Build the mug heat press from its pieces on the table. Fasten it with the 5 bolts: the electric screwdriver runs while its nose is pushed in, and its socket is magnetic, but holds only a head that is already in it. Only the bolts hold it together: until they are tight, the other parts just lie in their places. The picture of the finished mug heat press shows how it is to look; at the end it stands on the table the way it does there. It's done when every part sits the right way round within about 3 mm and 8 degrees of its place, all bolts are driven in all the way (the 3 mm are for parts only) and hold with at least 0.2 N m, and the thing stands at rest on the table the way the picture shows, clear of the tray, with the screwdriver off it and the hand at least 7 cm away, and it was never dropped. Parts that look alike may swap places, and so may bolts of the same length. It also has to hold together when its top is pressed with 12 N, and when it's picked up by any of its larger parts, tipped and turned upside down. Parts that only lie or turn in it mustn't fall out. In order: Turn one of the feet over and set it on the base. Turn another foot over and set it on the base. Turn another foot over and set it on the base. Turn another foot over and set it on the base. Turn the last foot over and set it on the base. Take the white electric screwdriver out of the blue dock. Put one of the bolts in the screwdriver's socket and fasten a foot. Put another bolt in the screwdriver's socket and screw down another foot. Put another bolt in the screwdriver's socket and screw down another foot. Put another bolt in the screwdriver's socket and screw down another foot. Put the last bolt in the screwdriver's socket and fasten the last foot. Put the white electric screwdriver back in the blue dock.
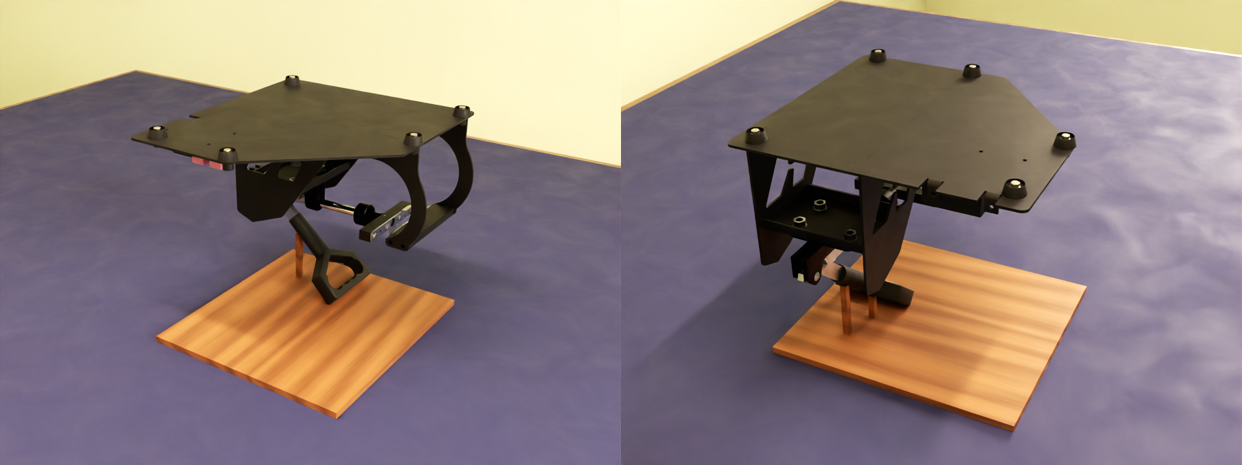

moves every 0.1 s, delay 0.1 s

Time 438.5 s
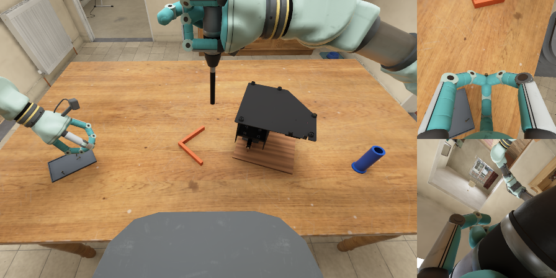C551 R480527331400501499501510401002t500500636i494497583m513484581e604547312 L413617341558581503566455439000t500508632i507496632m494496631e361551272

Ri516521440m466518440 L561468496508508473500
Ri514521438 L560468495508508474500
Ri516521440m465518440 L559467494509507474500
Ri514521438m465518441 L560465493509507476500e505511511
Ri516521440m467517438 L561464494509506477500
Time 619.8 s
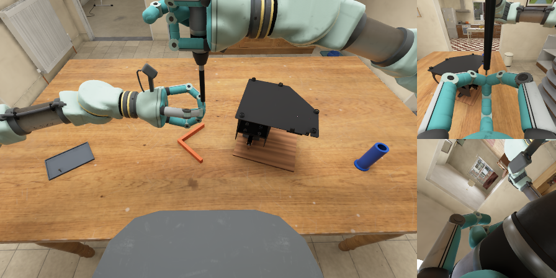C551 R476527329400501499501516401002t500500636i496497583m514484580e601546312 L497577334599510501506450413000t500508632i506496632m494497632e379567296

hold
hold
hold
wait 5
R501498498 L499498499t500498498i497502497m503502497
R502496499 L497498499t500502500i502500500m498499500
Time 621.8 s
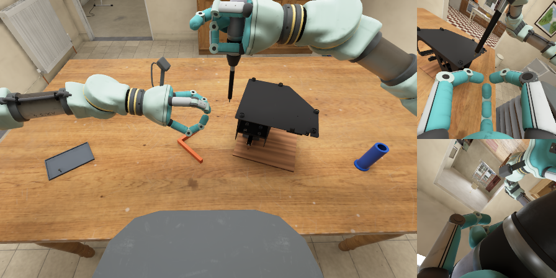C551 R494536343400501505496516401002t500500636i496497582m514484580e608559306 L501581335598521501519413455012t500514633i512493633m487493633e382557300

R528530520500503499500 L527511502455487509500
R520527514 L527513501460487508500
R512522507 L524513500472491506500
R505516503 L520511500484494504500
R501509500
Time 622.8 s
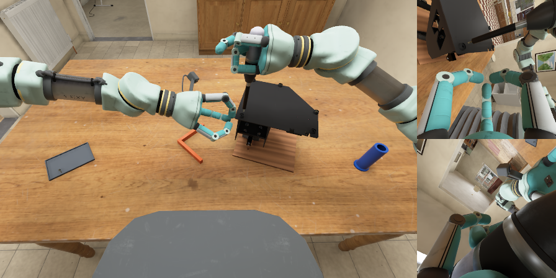C551 R504550350400501508492516402002t500500636i496497582m514484580e612571301 L514588336594534501533407515012t500514633i512493633m487493633e397544311

hold
hold
hold
hold
hold
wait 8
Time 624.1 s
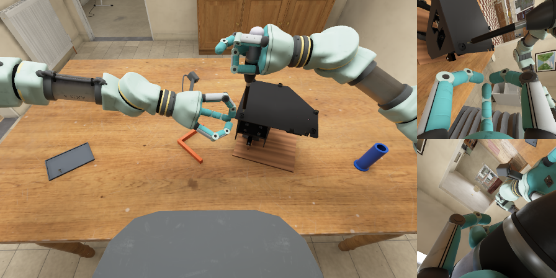C551 R504550350400501508493516402002t500500636i496497582m514484580e612571301 L514588336594534501533407515012t500514633i512493633m487493633e397544311

hold
hold
hold
hold
hold
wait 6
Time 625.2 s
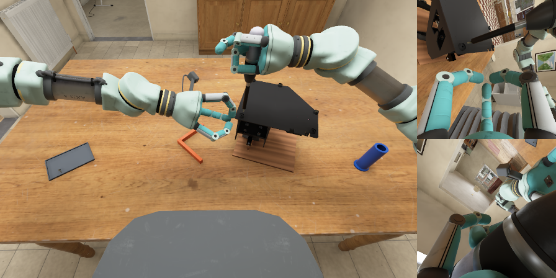C551 R504550350400501508493516402002t500500636i496497582m514484580e612571301 L514588336594534501533407515012t500514633i512493633m487493633e397544311

hold
hold
hold
hold
hold
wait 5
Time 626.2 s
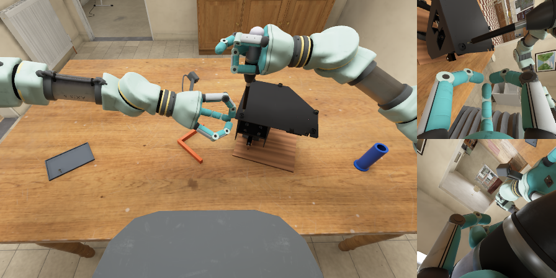C551 R504550350400501508492516402002t500500636i496497582m514484580e612571301 L514588336594534501533407515012t500514633i512493633m487493633e397544311

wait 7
R499499498
R498500498
R498501497
R497502497
R497502497
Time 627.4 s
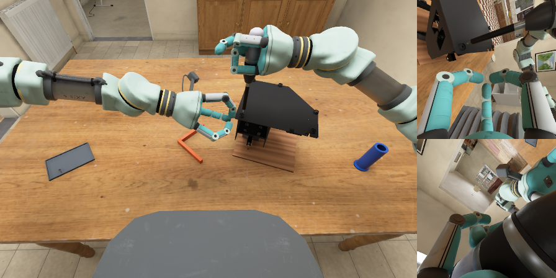C551 R504550350400501508493516402002t500500636i496497582m514484580e612571301 L514588336594534501533407515012t500514633i512493633m487493633e397544311

R498502497
R498501498
R499501498
R500501499
R500501499
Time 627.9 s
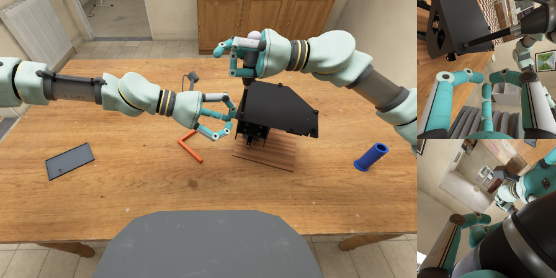C551 R503552350400501508493516402002t500500636i496497582m514484580e612572300 L514588336594534501533407515012t500514633i512493633m487493633e397544311

R500501499
hold
R499501498
hold
hold
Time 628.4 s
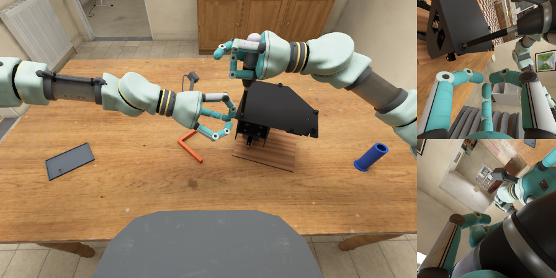C551 R503553350400501508492516402002t500500636i496497582m514484580e612573300 L514588336594534501533407515012t500514633i512493633m487493633e397544311

R500500498
hold
R500500498
R500500499
R500501499
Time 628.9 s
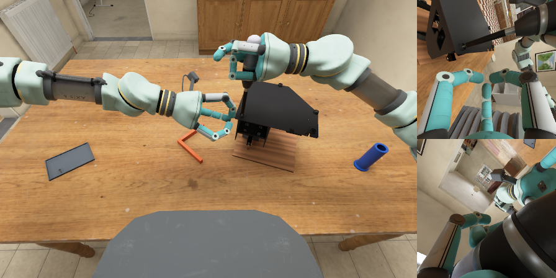C551 R503554350400501508493516402002t500500636i496497582m514484580e612573300 L514588336594534501533407515012t500514633i512493633m487493633e397544311

R500501499
hold
R499500499
R499500499
hold
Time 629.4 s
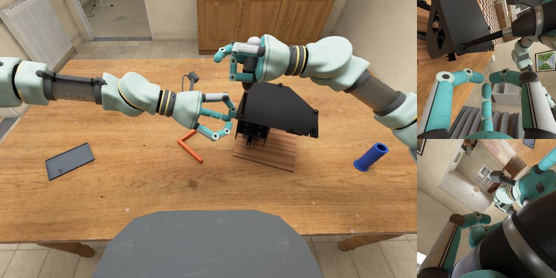C551 R503555350400501508493516402002t500500636i496497582m514484580e612574300 L514588336594534501533407515012t500514633i512493633m487493633e397544311

R500500498
hold
R500500498
R499501498
R500498499
R500498499
R500498499
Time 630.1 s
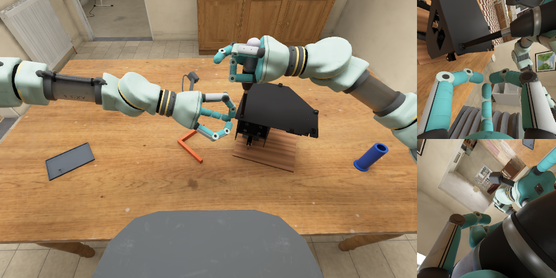C551 R503555350400501508493516402002t500500636i495497582m514484580e612574300 L514588336594534501533407515012t500514633i512493633m487493633e397544311

hold
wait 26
R499497498
R499496498
R499495498
hold
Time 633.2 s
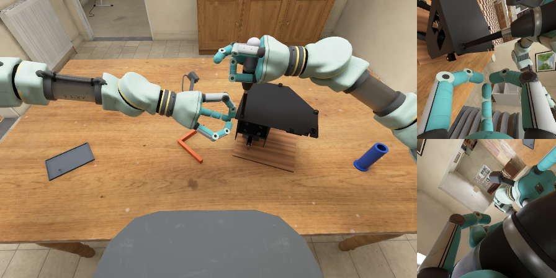C551 R503555350400501508493516402002t500500636i496497582m514484580e612574300 L514588336594534501533407515012t500514633i512493633m487493633e397544311

R500497499
R499499499
R499500499
hold
R499500499
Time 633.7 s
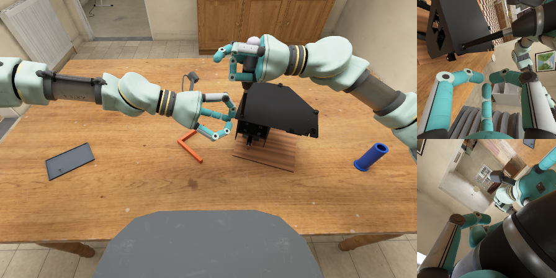C551 R503555350400501508493516402002t500500636i496497582m514484580e612574300 L514588336594534501533407515012t500514633i512493633m487493633e397544311

R499500499
R500500499
R500501499
hold
R499501499
R499498499
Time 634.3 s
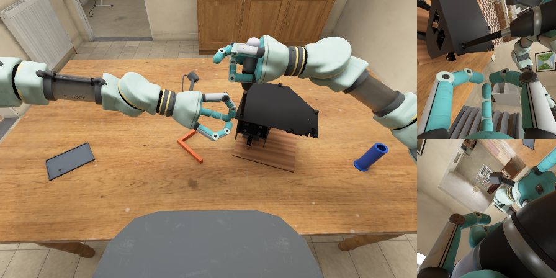C551 R503555350400501508493516402002t500500636i495497582m514484580e612574300 L514588336594534501533407515012t500514633i512493633m487493633e397544311

hold
hold
hold
hold
hold
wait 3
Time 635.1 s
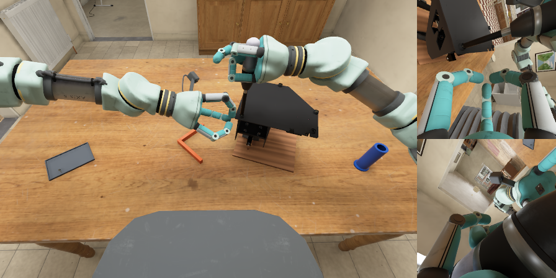C551 R503555350400501508493516402002t500500636i496497582m514484580e612574300 L514588336594534501533407515012t500514633i512493633m487493633e397544311

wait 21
R499497498
hold
R499496498
hold
R500497499
R500499499
R500500499
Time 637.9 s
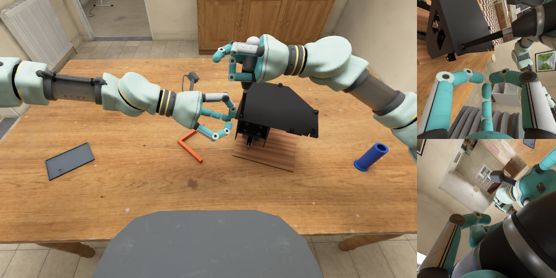C551 R503554350400501508493516402002t500500636i496497582m514484580e612574300 L514588336594534501533407515012t500514633i512493633m487493633e397544311

hold
R500500499
hold
R499500498
R499501498
hold
R500498499
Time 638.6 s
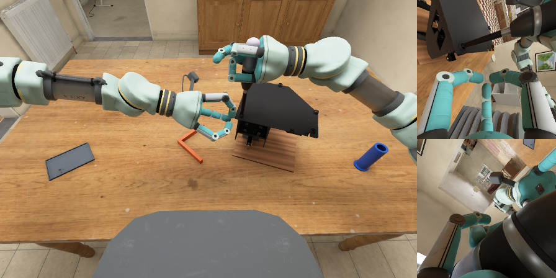C551 R503555350400501508493516402002t500500636i496497582m514484580e612574300 L514588336594534501533407515012t500514633i512493633m487493633e397544311

hold
hold
hold
hold
hold
hold
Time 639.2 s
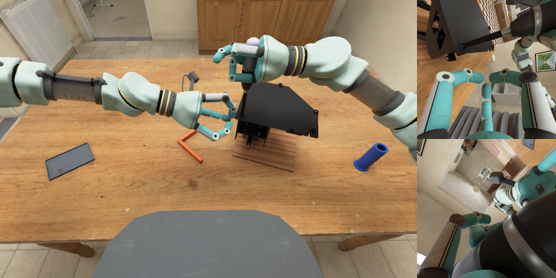C551 R503555350400501508493516402002t500500636i496497582m514484580e612574300 L514588336594534501533407515012t500514633i512493633m487493633e397544311

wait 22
R500497499
R499496499
R500496499
hold
hold
hold
R500500499
hold
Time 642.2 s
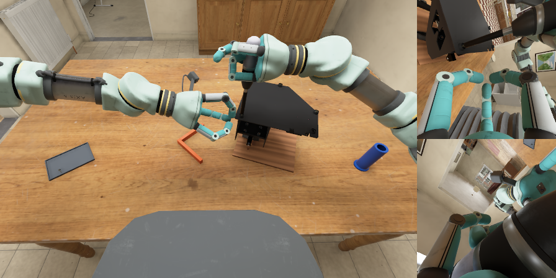C551 R503554350400501508493516402002t500500636i496497582m514484580e612574300 L514588336594534501533407515012t500514633i512493633m487493633e397544311

R500501498
hold
R500500498
R500501499
R500501499
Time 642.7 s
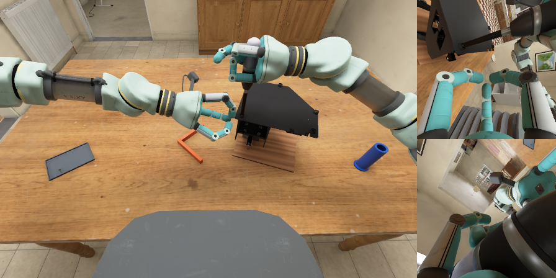C551 R503555350400501508493516402002t500500636i495497582m514484580e612574300 L514588336594534501533407515012t500514633i512493633m487493633e397544311

R500498499
hold
R500498499
hold
hold
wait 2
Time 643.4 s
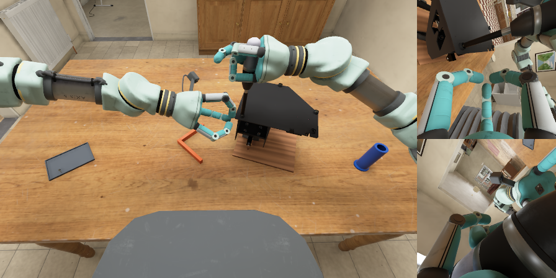C551 R503555350400501508493516402002t500500636i496497582m514484580e612574300 L514588336594534501533407515012t500514633i512493633m487493633e397544311

hold
hold
hold
hold
hold
hold
Ri514521441
Ri513521439
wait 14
R500497498
R500495498
hold
R499496498
hold
R499499498
R499500498
hold
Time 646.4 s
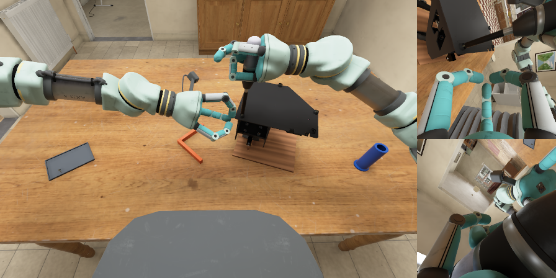C551 R503554350400501508492516402002t500500636i496497582m514484580e612574300 L514588336594534501533407515012t500514633i512493633m487493633e397544311

R499500499
R499500499
R500501499
hold
R500500498
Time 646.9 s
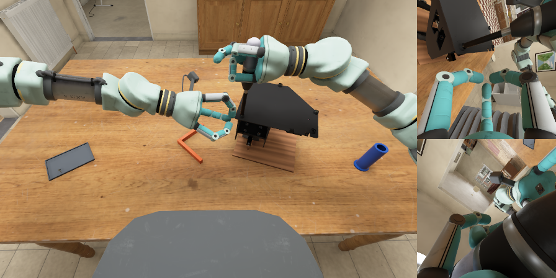C551 R503555350400501508493516402002t500500636i496497582m514484580e612574300 L514588336594534501533407515012t500514633i512493633m487493633e397544311

R499498499
hold
R500498499
hold
R500498498
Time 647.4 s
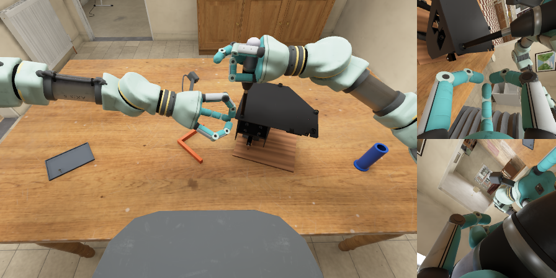C551 R503555350400501508493516402002t500500636i496497582m514484580e612574300 L514588336594534501533407515012t500514633i512493633m487493633e397544311

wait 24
R499497499
R499496499
hold
R499496499
R499498499
hold
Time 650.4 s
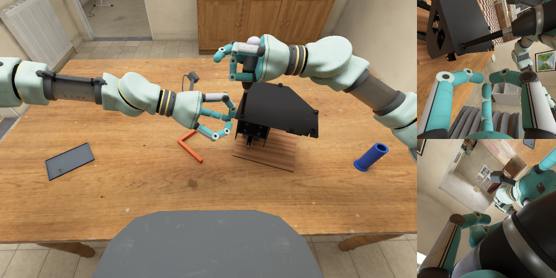C551 R503554350400501508493516402002t500500636i496497582m514484580e612574300 L514588336594534501533407515012t500514633i512493633m487493633e397544311

R499500498
hold
R499500498
R500500498
R500500498
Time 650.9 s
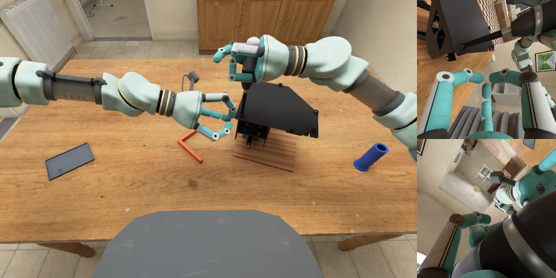C551 R503555350400501508493516402002t500500636i496497582m514484580e612574300 L514588336594534501533407515012t500514633i512493633m487493633e397544311

R500501498
hold
R500498499
R500498499
hold
hold
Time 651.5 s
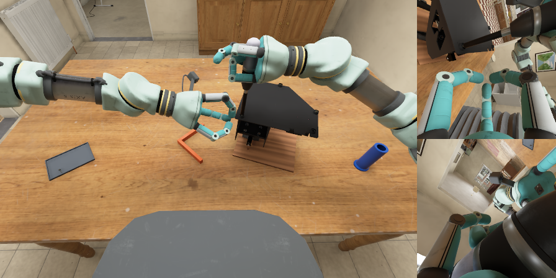C551 R503555350400502508493516402002t500500636i496497582m514484580e612574300 L514588336594534501533407515012t500514633i512493633m487493633e397544311

hold
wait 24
R499497499
R499496500
hold
hold
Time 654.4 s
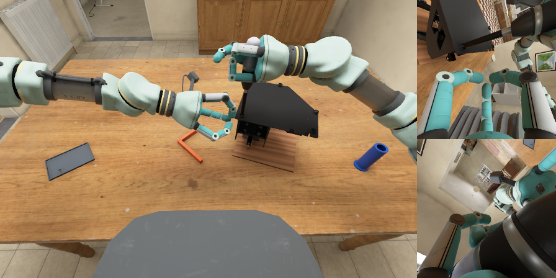C551 R503555350400501508493516402002t500500636i496497582m514484580e612574300 L514588336594534501533407515012t500514633i512493633m487493633e397544311

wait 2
R500499498
R500500498
hold
R500500499
R499500499
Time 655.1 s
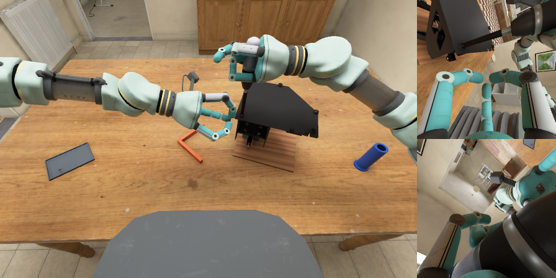C551 R503555350400501508493516402002t500500636i496497582m514484580e612574300 L514588336594534501533407515012t500514633i512493633m487493633e397544311

R499501499
R499501498
R500502498
R500498499
R500498499
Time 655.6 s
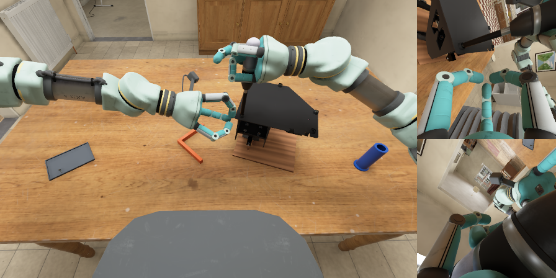C551 R503555350400502508493516402002t500500636i495497582m514484580e612574300 L514588336594534501533407515012t500514633i512493633m487493633e397544311

hold
hold
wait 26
R500497498
R500496498
R501495498
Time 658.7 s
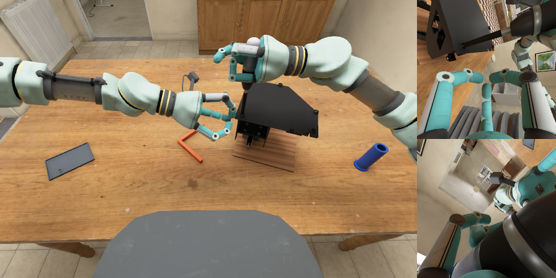C551 R503555350400501508493516402002t500500636i496497582m514484580e612574300 L514588336594534501533407515012t500514633i512493633m487493633e397544311

R502496498i514521440
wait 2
R499499499
Ri514521441
R499500499i513521439
R499500498
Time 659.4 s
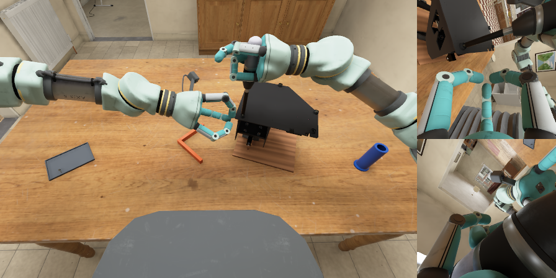C551 R504554350400501508493516402002t500500636i496497582m514484580e612574300 L514588336594534501533407515012t500514633i512493633m487493633e397544311

R499501498i514521440
R499502498
R500498499
R500498499i515521441
Ri513521439
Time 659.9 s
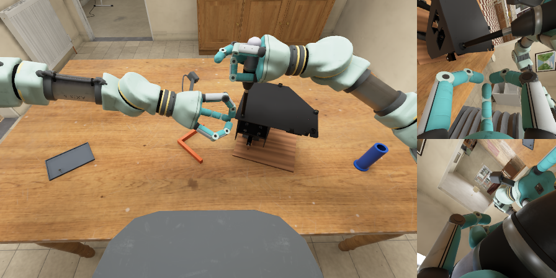C551 R503555350400502508493516402002t500500636i495497582m514484580e612574300 L514588336594534501533407515012t500514633i512493633m487493633e397544311

hold
Ri514521440
hold
hold
Ri514521441
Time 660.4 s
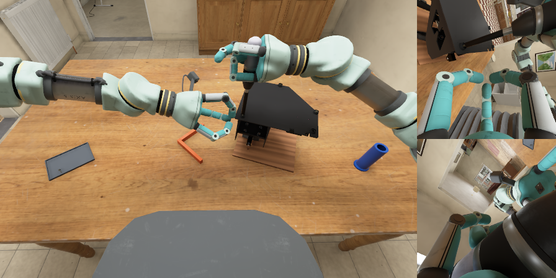C551 R504555350400501508493516402002t500500636i496497582m514484580e612574300 L514588336594534501533407515012t500514633i512493633m487493633e397544311

Ri513521439m466517439
Rm464518442
Ri514521440m466517439
Rm464518442
Rm466517439
Ri514521441m464518442
Ri513521439m466517439
Rm465518441
Ri514521440m467517439
Rm465518441
Rm467517439
Ri514521441m465518441
Ri513521439m464518441
Rm465518441
Ri514521440m464518441
Rm465518442
Ri514521441m466517439
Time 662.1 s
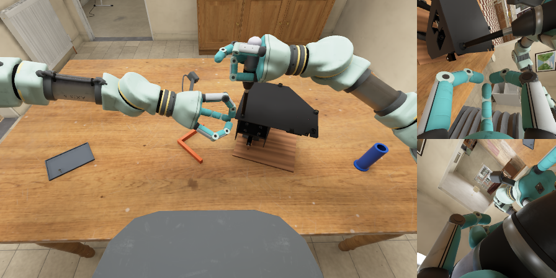C551 R504555350400501508493516402002t500500636i496497582m514484580e612574300 L514588336594534501533407515012t500514633i512493633m487493633e397544311

Ri513521439m464518442
Ri514521440m466517439
Ri513521439m464518442
Rm466518439
R499497498m465518442
R499496498i514521440m467517439
R497495499m465518441
R496495500m465519441
R496497500i513521439m465518441
R498499499i514521440m466517439
R499501499i513521439m466518442
